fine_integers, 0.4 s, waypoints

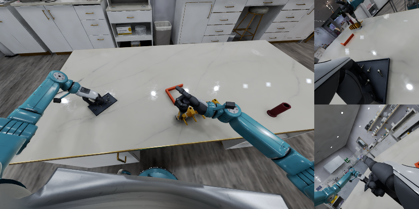R 395 -33 182, -50 86 0, 86 50 -1, 0, tips 67 94 79, 22 34 71, 5 32 69. L 495 409 -1, 0 1 -100, -19 98 1, 4, tips 17 -33 107, 18 -60 108, 7 -43 74. Base. Camera 162 7 533, 57 6 -82, 10 -100 0
39453,-3304,18151,-8205,-14092,-8047,0,6688,9440,7933,2183,3367,7097,469,3186,6891,49497,40904,-115,-3025,31240,93,355,1748,-3325,10656,1804,-6044,10759,659,-4318,7394,0,0,0

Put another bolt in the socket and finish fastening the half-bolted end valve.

39467,-3340,17615,-8174,-13825,-8039,0,6408,9594,7948,2206,3647,6182,545,3581,5964,49495,40898,-536,-3027,31252,114,87,1748,-3627,10450,1810,-5831,10635,659,-4318,7294,-2,3,2
